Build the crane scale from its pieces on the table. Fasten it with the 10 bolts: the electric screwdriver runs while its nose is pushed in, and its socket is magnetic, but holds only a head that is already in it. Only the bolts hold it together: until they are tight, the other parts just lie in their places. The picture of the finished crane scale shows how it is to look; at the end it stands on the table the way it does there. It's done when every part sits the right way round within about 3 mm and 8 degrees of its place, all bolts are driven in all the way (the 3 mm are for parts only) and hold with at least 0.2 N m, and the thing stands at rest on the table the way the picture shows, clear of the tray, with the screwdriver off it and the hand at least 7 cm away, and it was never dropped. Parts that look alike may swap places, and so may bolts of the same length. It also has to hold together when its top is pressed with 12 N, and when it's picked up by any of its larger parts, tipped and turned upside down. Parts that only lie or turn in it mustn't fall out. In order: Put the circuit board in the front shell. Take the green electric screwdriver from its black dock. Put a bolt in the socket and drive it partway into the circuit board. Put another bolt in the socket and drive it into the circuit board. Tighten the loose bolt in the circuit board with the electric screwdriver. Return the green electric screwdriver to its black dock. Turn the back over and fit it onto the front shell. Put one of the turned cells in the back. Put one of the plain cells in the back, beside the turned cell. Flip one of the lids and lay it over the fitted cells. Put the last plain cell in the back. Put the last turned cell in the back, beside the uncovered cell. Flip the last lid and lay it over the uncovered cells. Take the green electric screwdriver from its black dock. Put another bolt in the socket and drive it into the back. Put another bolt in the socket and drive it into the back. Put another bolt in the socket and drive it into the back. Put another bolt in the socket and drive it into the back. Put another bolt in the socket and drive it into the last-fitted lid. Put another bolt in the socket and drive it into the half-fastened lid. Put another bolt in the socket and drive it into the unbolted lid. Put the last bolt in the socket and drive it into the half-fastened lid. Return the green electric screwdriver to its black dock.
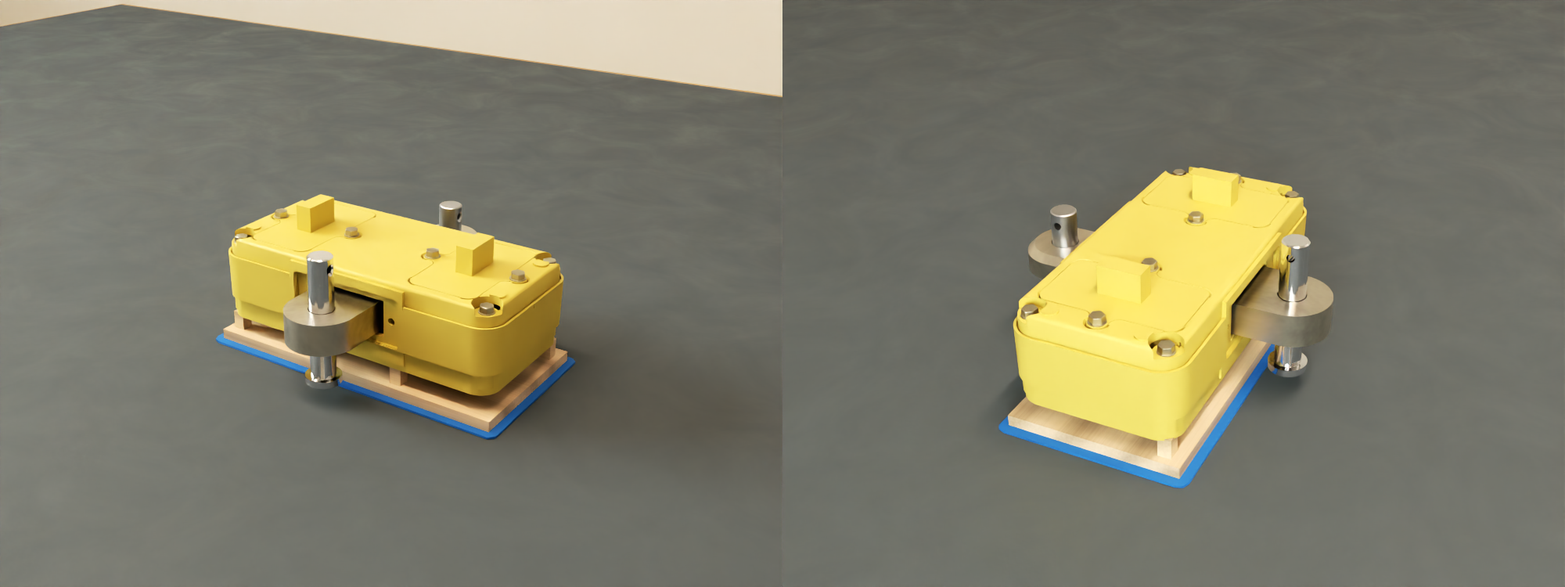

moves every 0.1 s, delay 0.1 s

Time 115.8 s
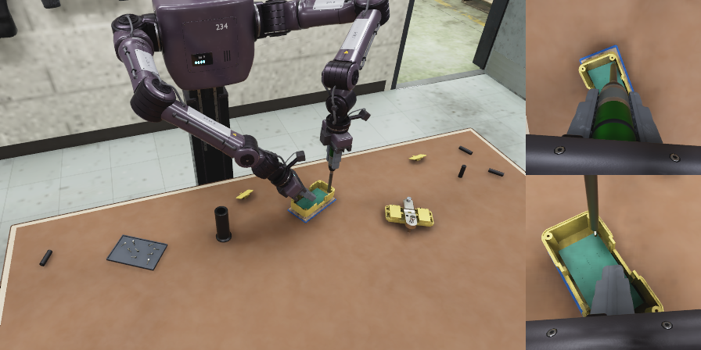C540 R536732493570571510526488404000e426637487 L549704501499600501530501405030e575607565

L499499501
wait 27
L499500500
L499502500
L498503501
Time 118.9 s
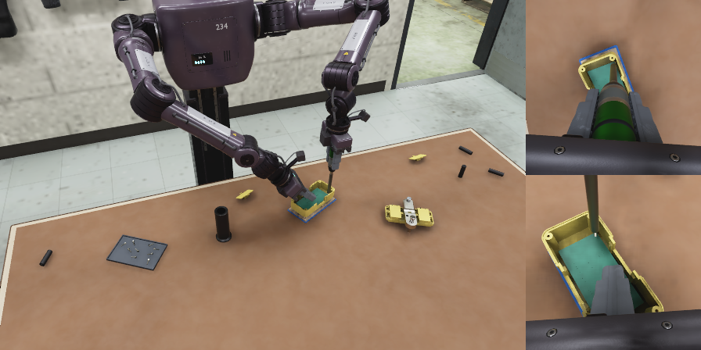C540 R536732493570571510526488404000e426637487 L549704501499600500530501405030e575608564

L498503501
L498503500
L499503500
L499503500
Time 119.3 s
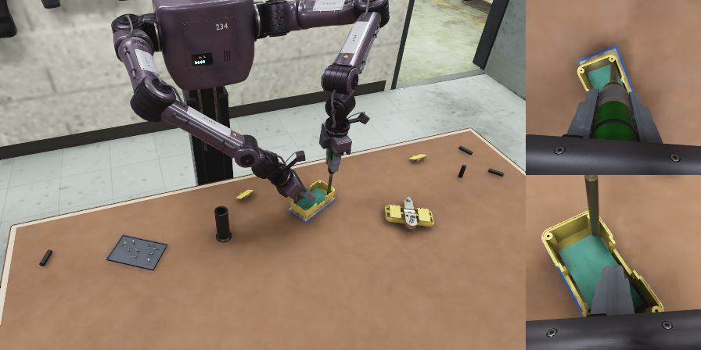C540 R536732493570571510526488404000e426637487 L549706501499600501530501405030e575608563

L499505501
L499505501
hold
hold
